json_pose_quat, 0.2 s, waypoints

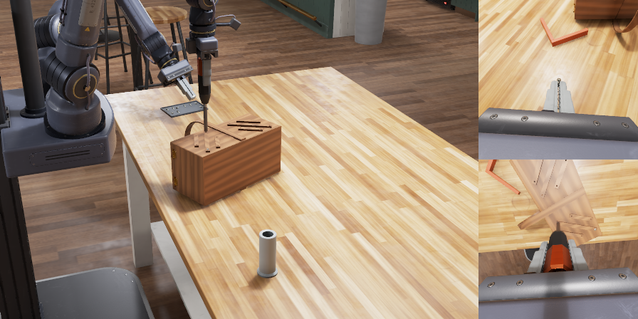R 408 -195 1075, 0 0 -100, 0 -100 0, 32. L 479 213 874, 37 -64 -67, -91 -40 -12, 2. Base. Camera -82 -1859 1673, 30 85 -44, 94 -34 -1
{"right": {"position": [0.408, -0.195, 1.075], "rotation": [0.001, 1.000, -0.002, 0.000], "gripper": 0.032}, "left": {"position": [0.479, 0.213, 0.874], "rotation": [0.172, 0.751, -0.521, 0.367], "gripper": 0.002}, "base": [0.000, 0.000, 0.000]}

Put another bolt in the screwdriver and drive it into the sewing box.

{"right": {"position": [0.407, -0.195, 1.069], "rotation": [-0.001, 1.000, -0.002, -0.001], "gripper": 0.001}, "left": {"position": [0.466, 0.168, 0.896], "rotation": [0.236, 0.722, -0.463, 0.456], "gripper": 0.000}}
